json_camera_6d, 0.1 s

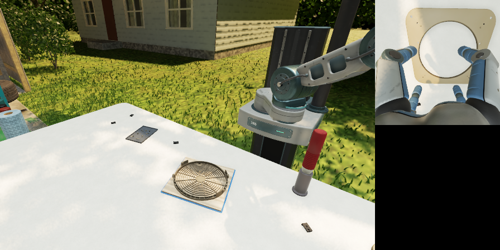R 544 289 401, 0 88 47, -84 26 -48, 129, tips 0 -74 158, 74 0 158, 0 74 158, -74 0 157. Base. Camera 523, 0 -88 -47
{"arm": {"position": [0.544, 0.289, 0.401], "rotation": [0.547, 0.391, -0.740, -0.837, 0.260, -0.482], "gripper": 0.129, "thumb": [0.000, -0.074, 0.158], "index": [0.074, 0.000, 0.158], "middle": [0.000, 0.074, 0.158], "ring": [-0.074, 0.000, 0.157]}, "base": [0.000, 0.000, 0.000]}

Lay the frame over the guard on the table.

{"arm": {"position": [0.549, 0.308, 0.398], "rotation": [0.540, 0.393, -0.744, -0.842, 0.256, -0.475], "gripper": 0.130, "thumb": [0.000, -0.074, 0.158], "index": [0.074, 0.000, 0.158], "middle": [0.000, 0.075, 0.158], "ring": [-0.074, 0.000, 0.158]}, "base": [0.000, 0.000, 0.000]}
